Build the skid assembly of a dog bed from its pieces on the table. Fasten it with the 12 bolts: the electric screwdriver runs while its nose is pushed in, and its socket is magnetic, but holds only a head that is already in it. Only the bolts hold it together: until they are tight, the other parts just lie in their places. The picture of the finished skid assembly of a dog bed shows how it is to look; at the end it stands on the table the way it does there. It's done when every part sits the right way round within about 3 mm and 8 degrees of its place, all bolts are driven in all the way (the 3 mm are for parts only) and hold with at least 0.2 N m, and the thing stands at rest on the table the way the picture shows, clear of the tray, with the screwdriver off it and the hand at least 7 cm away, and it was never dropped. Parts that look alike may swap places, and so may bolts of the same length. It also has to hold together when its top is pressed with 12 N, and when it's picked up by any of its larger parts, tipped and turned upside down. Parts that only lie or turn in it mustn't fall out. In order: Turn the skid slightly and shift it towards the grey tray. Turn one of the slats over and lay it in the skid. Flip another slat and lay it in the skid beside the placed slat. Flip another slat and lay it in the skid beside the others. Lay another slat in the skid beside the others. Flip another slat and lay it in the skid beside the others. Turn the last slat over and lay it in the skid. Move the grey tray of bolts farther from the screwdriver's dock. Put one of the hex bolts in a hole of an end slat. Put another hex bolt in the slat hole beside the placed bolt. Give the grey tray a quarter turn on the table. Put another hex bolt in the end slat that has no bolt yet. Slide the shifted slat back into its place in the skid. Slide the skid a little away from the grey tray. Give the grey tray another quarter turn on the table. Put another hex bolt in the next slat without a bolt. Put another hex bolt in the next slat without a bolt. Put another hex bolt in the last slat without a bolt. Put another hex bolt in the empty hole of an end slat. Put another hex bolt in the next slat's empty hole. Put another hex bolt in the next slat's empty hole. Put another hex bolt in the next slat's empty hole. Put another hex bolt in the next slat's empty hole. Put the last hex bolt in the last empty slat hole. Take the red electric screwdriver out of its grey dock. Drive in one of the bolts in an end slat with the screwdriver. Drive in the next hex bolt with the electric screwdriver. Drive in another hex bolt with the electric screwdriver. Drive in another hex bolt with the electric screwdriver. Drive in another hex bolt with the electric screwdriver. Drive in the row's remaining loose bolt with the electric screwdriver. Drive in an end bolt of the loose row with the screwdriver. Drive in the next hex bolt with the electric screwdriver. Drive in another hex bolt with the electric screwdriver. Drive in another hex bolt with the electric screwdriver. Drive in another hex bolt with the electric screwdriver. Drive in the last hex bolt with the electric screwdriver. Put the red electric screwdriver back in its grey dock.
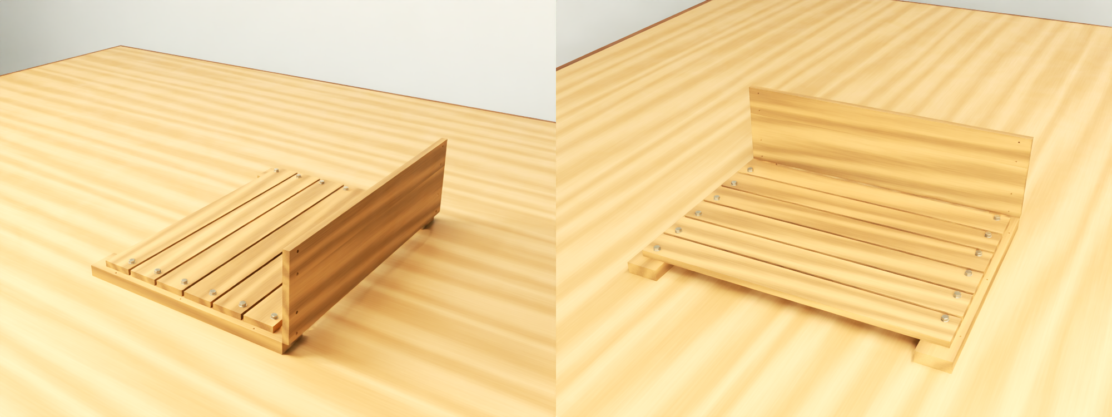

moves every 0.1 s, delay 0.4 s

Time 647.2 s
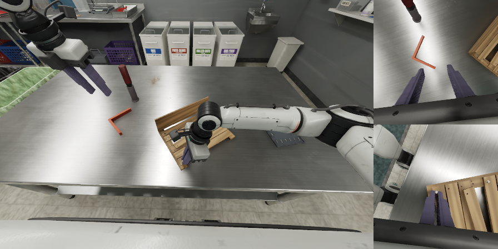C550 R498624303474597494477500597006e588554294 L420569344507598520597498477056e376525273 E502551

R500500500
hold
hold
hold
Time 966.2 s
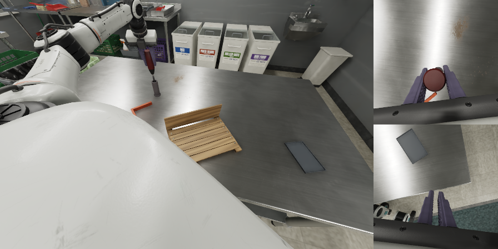C550 R636573253512598517583499444011e615526171 L448579428501594534600499499037e420531340 E544551

L529487474500507500500
L534491469499509500500
L536493465499512500500e493498496
L536495464499513500500
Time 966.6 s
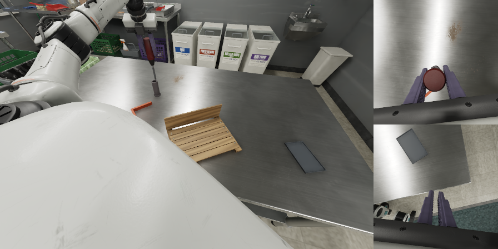C550 R636573253512598516583499444011e615526171 L454568424502594534600499496037e421529340 E544551

L534496462498514499500
L533497460498514499500
L532497459498514500500
L531497458498515500500
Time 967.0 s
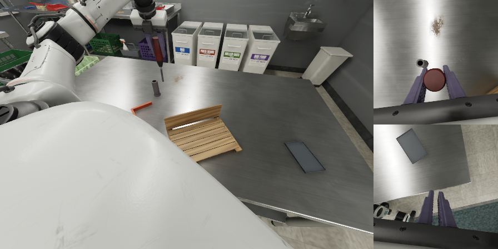C550 R636573253512598516583499444011e615526172 L469564409508594533598500479037e417528339 E544551

L531497458499515500500
L530498459499515500500
L530498459499515500500e505496503
Re500500500 L530499457499515500500
